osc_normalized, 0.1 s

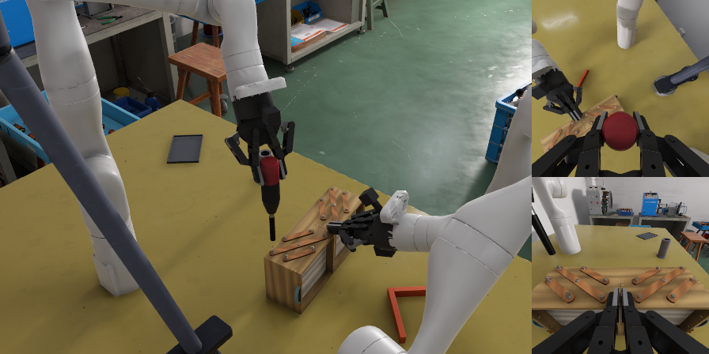R 389 -31 144, -13 92 -36, 99 14 0, 4. L 256 39 338, -20 -46 -87, -92 40 0, 35. Camera -348 -544 945, 57 56 -60, 68 -73 -4

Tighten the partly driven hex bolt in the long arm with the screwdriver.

[0.000, 0.000, 0.000, 0.000, 0.000, 0.000, 0.86, -0.003, 0.000, 0.000, 0.000, 0.000, 0.000, 0.52]
